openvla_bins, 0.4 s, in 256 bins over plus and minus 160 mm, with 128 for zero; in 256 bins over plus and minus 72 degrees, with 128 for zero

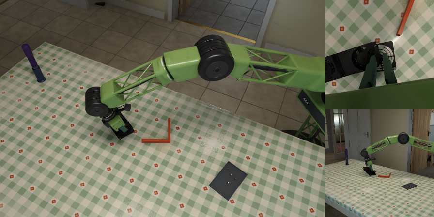R -173 93 1245, 33 49 80, 53 61 -59, 17. Base. Camera 1084, 0 -63 -78

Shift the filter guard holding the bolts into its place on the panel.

133 145 114 129 114 126 0 128 128 128
